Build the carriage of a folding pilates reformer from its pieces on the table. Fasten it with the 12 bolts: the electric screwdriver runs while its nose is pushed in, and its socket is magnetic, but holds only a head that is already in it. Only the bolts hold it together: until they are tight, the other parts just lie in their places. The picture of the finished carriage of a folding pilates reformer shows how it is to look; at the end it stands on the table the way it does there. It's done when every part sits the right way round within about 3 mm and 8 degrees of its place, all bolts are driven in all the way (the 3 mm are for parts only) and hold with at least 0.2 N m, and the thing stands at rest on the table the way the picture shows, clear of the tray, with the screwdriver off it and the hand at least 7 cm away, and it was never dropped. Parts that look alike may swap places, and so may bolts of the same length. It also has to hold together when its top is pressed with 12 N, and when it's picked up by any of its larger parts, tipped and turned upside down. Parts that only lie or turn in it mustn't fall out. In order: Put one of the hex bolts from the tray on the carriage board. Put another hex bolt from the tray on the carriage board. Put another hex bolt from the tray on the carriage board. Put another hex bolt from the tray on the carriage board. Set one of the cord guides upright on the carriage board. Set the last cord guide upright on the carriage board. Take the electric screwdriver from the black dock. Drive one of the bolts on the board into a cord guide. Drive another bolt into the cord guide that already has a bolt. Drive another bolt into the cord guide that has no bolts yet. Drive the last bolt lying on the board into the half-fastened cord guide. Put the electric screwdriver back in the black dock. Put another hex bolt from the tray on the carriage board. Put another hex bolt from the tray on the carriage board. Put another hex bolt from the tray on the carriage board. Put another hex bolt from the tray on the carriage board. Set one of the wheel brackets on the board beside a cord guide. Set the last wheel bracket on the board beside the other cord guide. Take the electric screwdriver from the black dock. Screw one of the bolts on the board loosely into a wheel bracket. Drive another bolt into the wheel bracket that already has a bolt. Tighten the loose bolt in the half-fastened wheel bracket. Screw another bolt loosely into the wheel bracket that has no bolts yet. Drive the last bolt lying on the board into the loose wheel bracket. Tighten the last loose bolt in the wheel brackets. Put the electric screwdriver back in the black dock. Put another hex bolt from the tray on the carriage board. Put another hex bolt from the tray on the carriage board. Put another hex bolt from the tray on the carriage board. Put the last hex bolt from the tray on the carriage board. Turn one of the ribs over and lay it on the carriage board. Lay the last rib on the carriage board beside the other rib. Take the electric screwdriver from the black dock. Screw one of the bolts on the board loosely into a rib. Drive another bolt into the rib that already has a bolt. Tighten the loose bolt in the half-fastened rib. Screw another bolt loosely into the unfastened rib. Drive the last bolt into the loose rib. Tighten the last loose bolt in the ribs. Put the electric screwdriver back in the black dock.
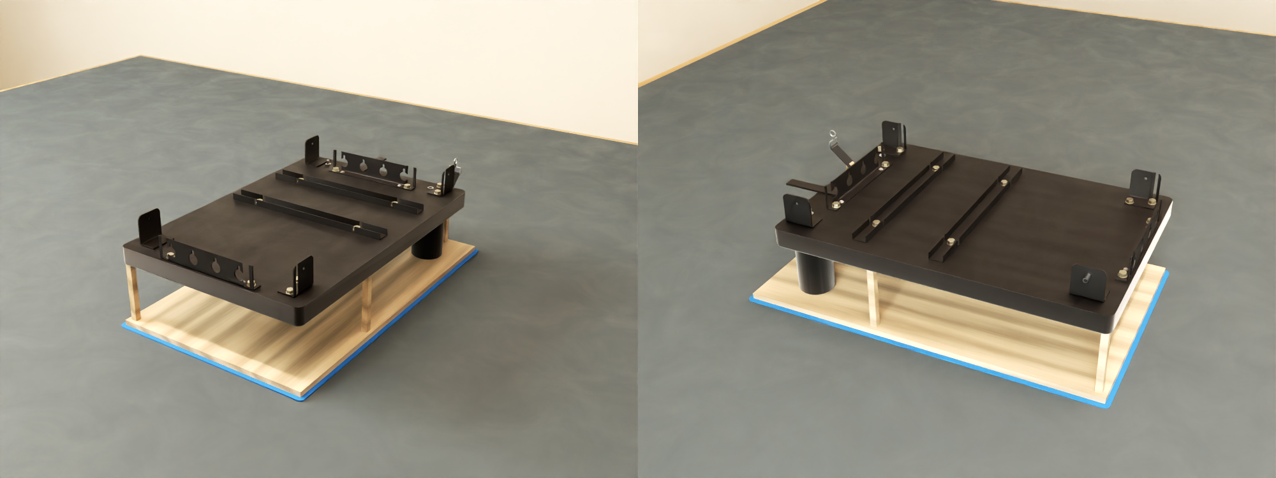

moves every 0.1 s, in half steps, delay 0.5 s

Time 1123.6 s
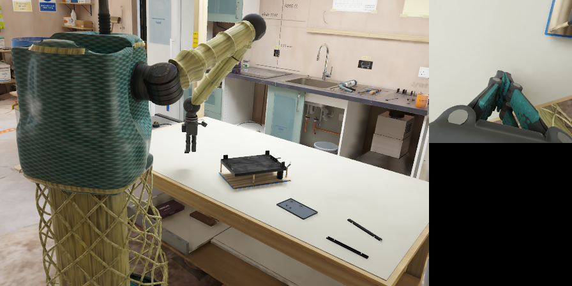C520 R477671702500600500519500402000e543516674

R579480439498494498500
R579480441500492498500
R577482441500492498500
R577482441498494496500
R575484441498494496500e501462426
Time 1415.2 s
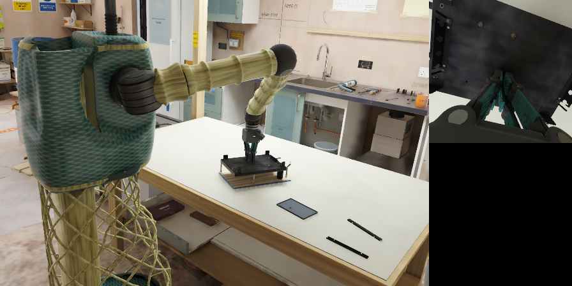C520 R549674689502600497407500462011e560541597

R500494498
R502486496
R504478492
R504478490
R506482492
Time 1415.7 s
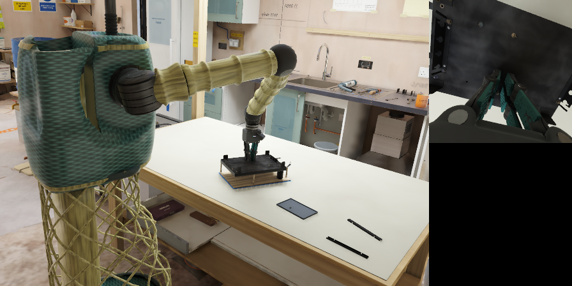C520 R549674689502600497407500463013e560541597

R504486496
R500494498
hold
hold
hold
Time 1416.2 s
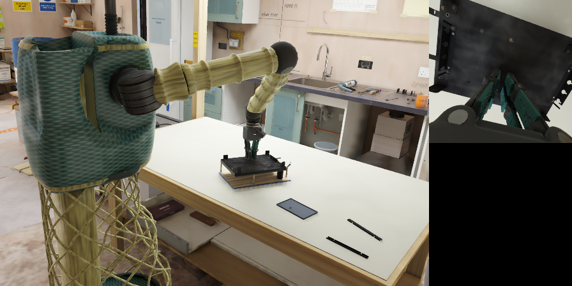C520 R550670687502600497407501462013e560538594

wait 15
R500498500
R502496498498496500500
R504494494498490498500
R506490486498478498500
R510482478496468496500
R514476470494458496500
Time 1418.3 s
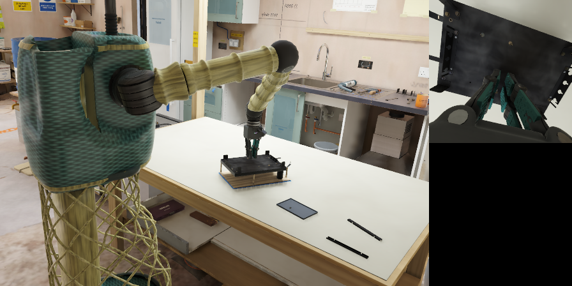C520 R550669687502600497407500462013e560537594

R518474464494452496500
R523480456494450496500
R529486446496452496500
R533490434496454494500
R537494422496456494500
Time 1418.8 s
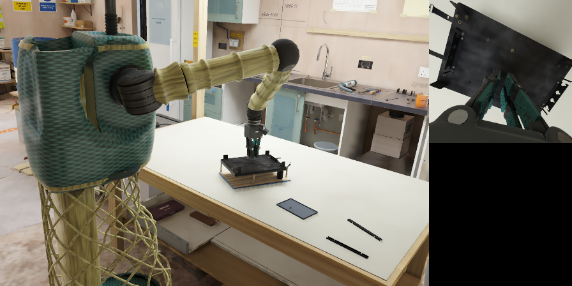C520 R552665683505600495417501445013e561534590

R537498416498458496500
R541500411498458496500
R543502411498458494500
R545502413498458494500
R543500413498456492500
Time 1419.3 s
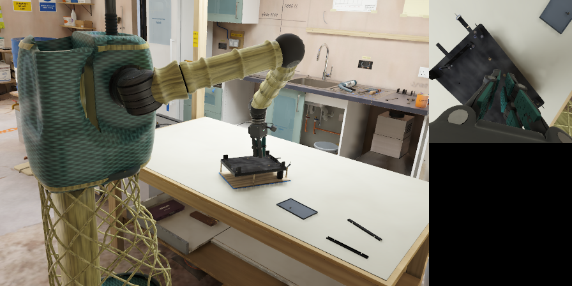C520 R559661668512599494450501413013e563529575

R541500411498456492500
R541500411500458492500
R543502411500458490500
R541508419502458488500
R535516432504456488500e487516410
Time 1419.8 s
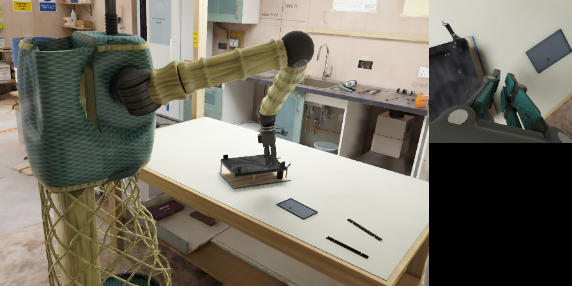C520 R571661644518598499489501401013e564527550

R527534444506454488500
R521550456508454486500
R518560464508454486500
R516562472510454486500e499554450
R512558478510462488500
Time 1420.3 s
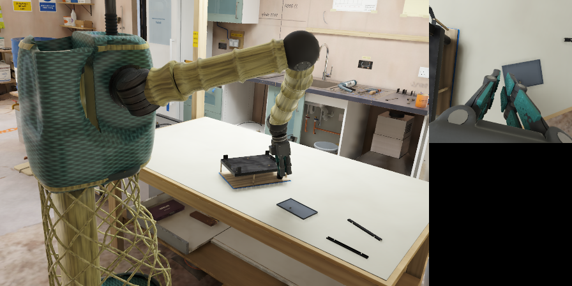C520 R582663620526596510531501405013e561527523

R508552480508472490500
R502536490504482494500
R500520498502492496500
R500510502
hold
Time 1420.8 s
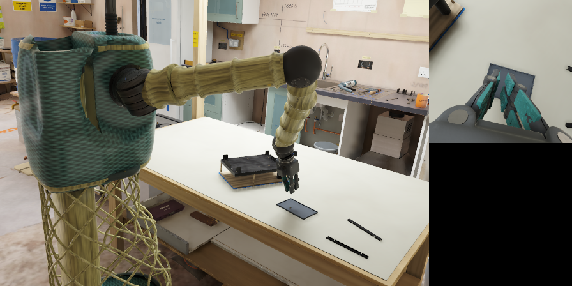C520 R588677609529591529569501427013e560539509

hold
hold
hold
hold
hold
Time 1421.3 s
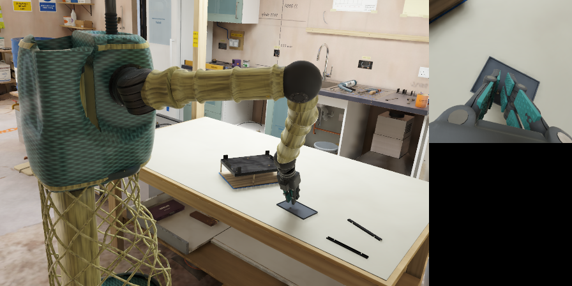C520 R588685607530589535577500436013e560544507

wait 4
R498500500502500500500
R498502498504500496500
R498506496508502492500
R498512492514504488500
R498514492516504488500
R498514494514504490500
R498512498510504492500
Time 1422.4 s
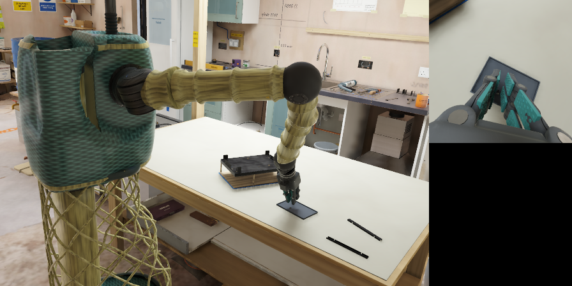C520 R588685607531588536577500436013e559546505

R496510500
R498508500502500498500
hold
hold
R500504500
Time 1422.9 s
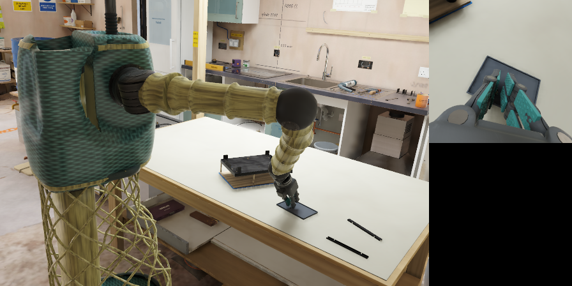C520 R588689605540580544574500433013e555562491

hold
hold
hold
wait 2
R500502500500500500493
hold
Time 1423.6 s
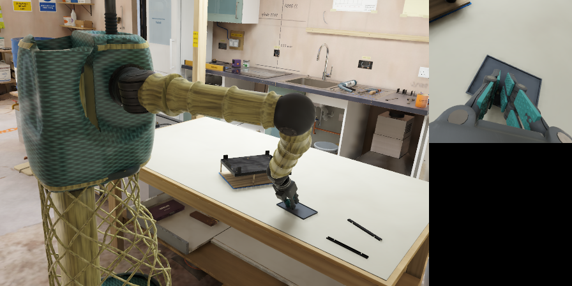C520 R588690605541580545574500433013e554563491

hold
R500502500
Re498508496
hold
hold
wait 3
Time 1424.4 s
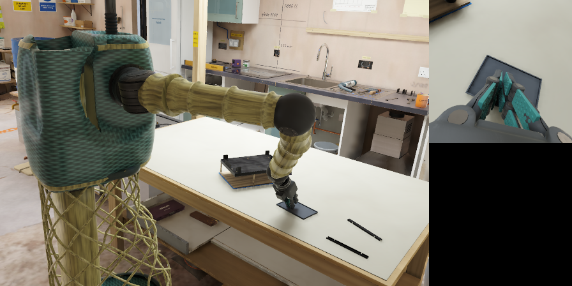C520 R588690605541580545574500433006e554564490

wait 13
R500500500
R500496500
R500490502
R500482502
R498474502
R498468506498502500500
R494468518496508504500
R490472538494518508500
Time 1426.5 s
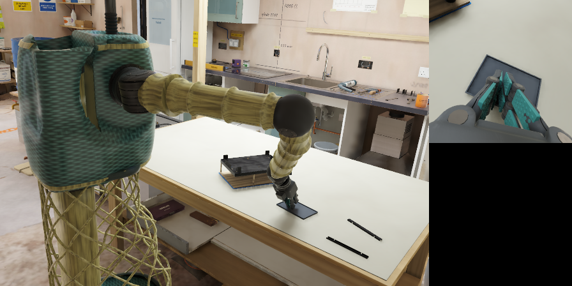C520 R588689605541580545574500433006e554563490

R487476558490526514500e537470582
R485478576486534518500
R481480588484542520500
R475478596484544522500e538468646
R473478596488546522500
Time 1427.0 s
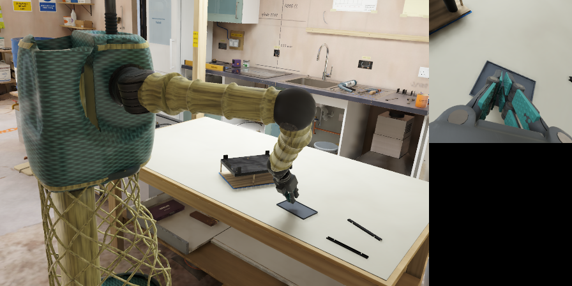C520 R587682608541581542571501429006e556557494

R475478594490546520500
R477478594494544518500e516492618
R475482594496544516500
R475484592496546516500
R475482594498544514500e499512592
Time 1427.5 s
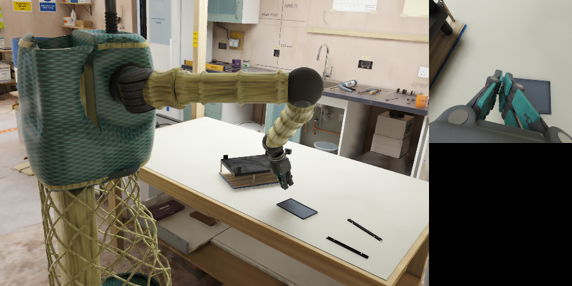C520 R583676630536592517541501409006e567549528

R475480594502544512500
R475480594504544512500
R475480596504544512500
R475482596504544514500
R479484594506542512500
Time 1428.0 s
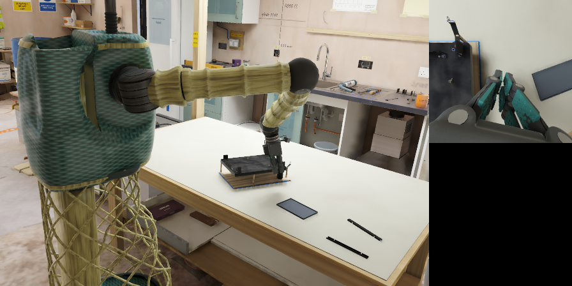C520 R577671656523597500498500400006e569548558

R485490582506538510500
R489500564506530508500
R493512544504520506500
R494520524502512504500
R496520508
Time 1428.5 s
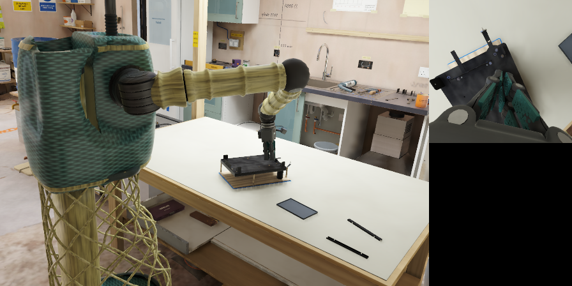C520 R570666682510599496456501410006e567552580

R498512500
R500504498
hold
hold
hold
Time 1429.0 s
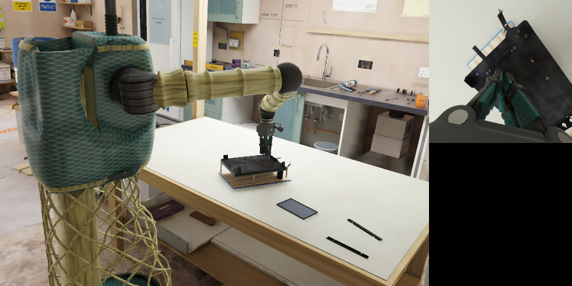C520 R568668695503600497438500422006e565558589

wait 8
R498502502
R494506504
R492510506
R492510506
R494510504
R496510502
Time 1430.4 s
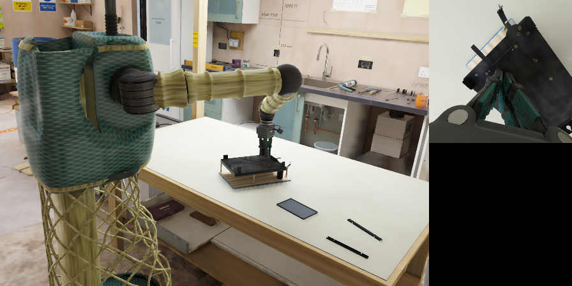C520 R568669695503600498438500421006e565558589

R498508500
R498508500
R498506498
R498506498
R500504500
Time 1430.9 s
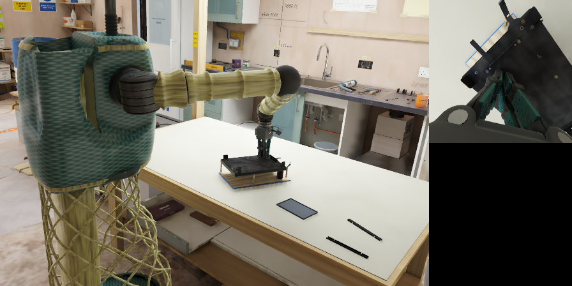C520 R566672697503600498438500421006e565560591

hold
R500504500
hold
hold
hold
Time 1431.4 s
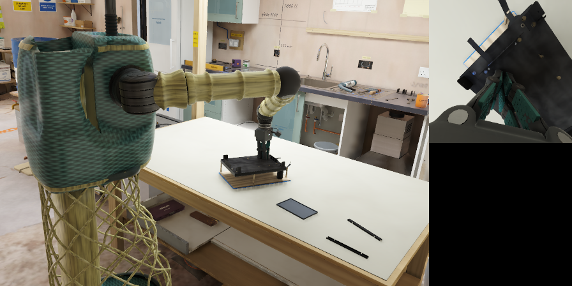C520 R566674697503600498438500421006e565560591

hold
hold
hold
R500502500500500500506
hold
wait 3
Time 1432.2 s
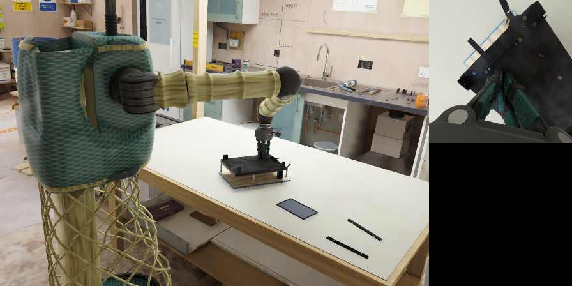C520 R566674697503600498438500421006e565561591

hold
hold
R500498498
R502494498
R504484498
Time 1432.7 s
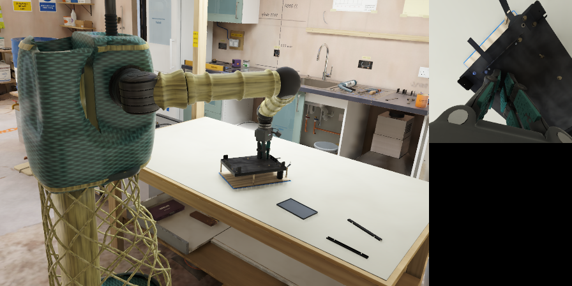C520 R566674697503600498438500421012e565561591

R508476496
R508478494
R506484494
R504490496
hold
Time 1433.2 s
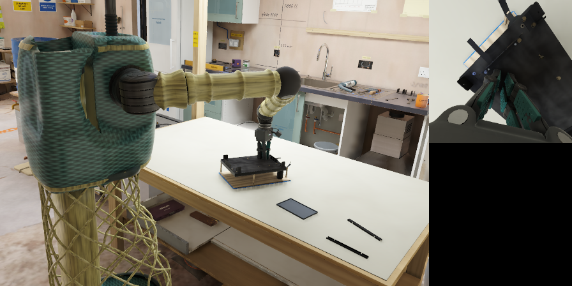C520 R566673696503600498438500421013e565560590

hold
hold
hold
hold
hold
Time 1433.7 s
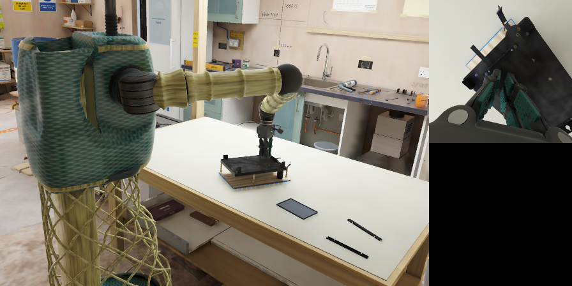C520 R568669695503600498438500421013e565557588

hold
hold
hold
hold
hold
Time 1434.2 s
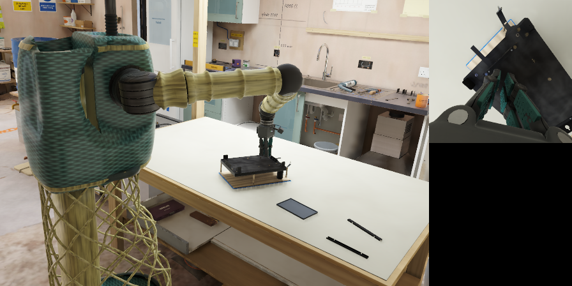C520 R568669695503600498438500421013e565557588

hold
hold
hold
hold
hold
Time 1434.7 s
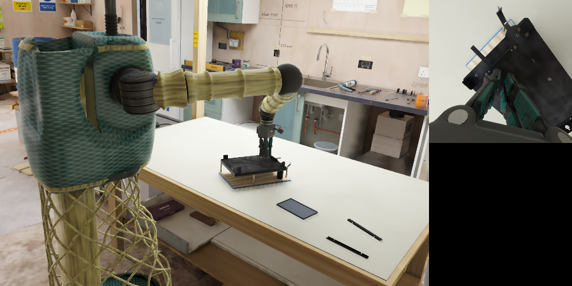C520 R568669695503600498438500421013e565557588

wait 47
R502498498500506500500
R506496494500512500505
R512492486500524500500
R516490478500536500503
R518486472502546500500e508492468
R520484468502552500500
R520484466500554500500
R522484468500554500503
R522484468500552502500
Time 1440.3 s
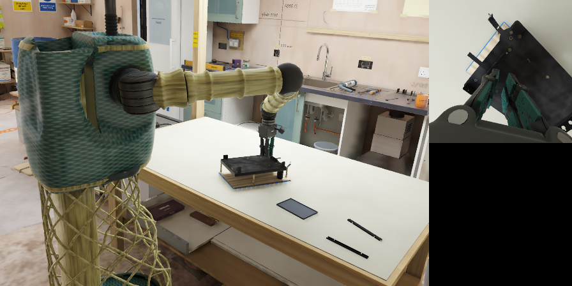C520 R571667692503600498425500434016e566556585

R524484462500552502504
R531488452500550500500
R541492439500550500500
R549496429500548500500
R553500425500544500503
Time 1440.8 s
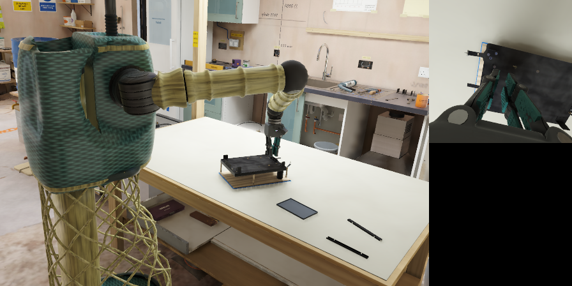C520 R576663683501600498402501479019e568552576

R557500421500544500500
R559500419500544500500
R559498419500544500500e501502428
R559498417500544498500
R557498415500546498500
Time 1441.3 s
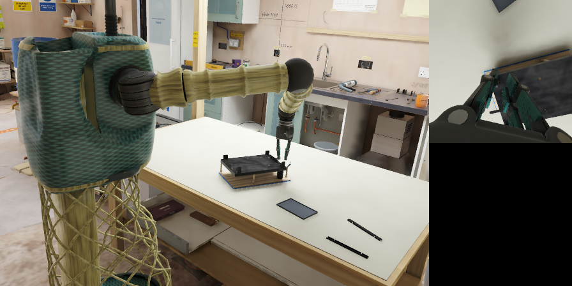C520 R588661665500600498403501526023e569549561

R555498417500544500503
R555498419500544500500
R557498419500544500500
R555498419498544500500
R555498417498544500500
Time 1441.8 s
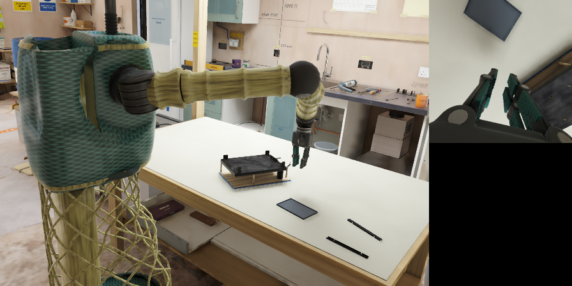C520 R604661642500600499423501564023e569549541

R555498417500544498500
R553500415500544498503
R555502415498546500500
R555502417498546500500e491512460
R553502421500544500500
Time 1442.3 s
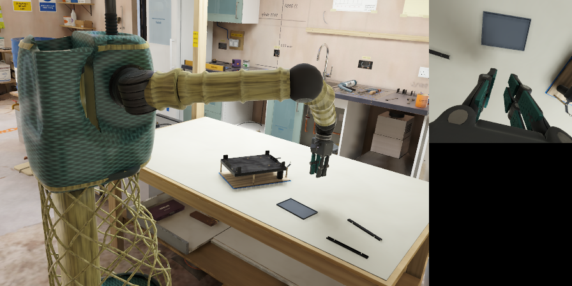C520 R620661619499600499457500590026e566549526

R551502421500544498500
R547508429498548498500
R539516443500550498500
R531528458500550498500
R524536466498552500500
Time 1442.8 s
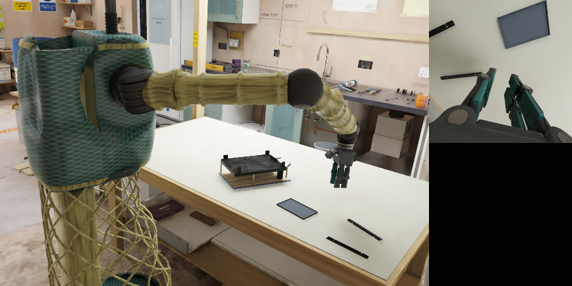C520 R635661595499600500499500600029e564551514

R520540470498554500500
R522540470500554498500
R520540470500552498500
R520538470500552498500
R518536476498544498500
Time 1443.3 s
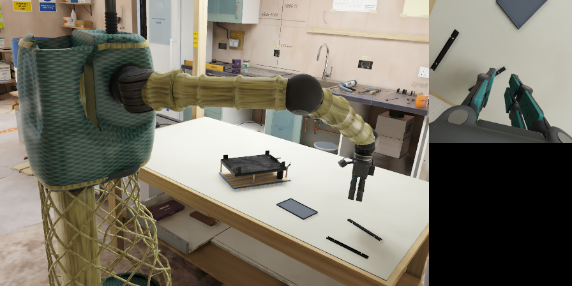C520 R645668580499600500546501589029e563555512

R512536482498532500500
R508524492500520500500
R502514496
R500504500500502498500
hold
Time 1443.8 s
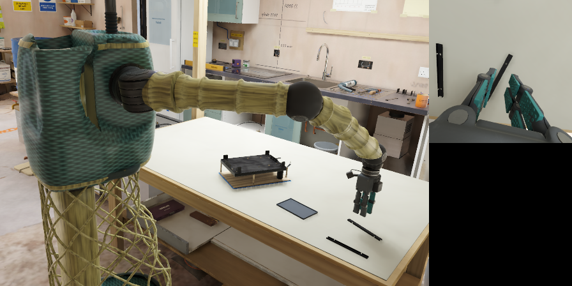C520 R651679571500600499582500557029e564560514

R498498502
hold
hold
hold
hold
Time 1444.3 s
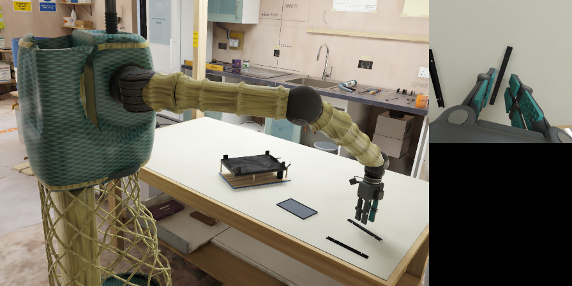C520 R652683570500600499587500549029e565563516

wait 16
R498498504
R492498512
R486496526
R479490542
R471486556500502500500
R465490564
R465496560
R473500548
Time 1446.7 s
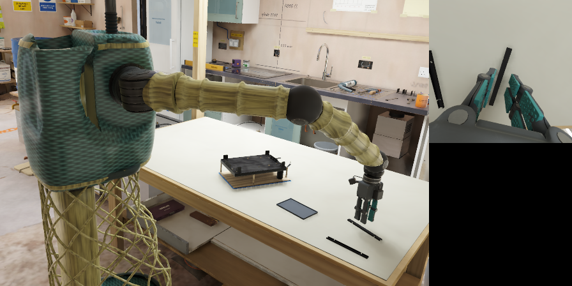C520 R651683572500600500587500549029e565562517

R480504534
R488506516
R494506506
hold
hold
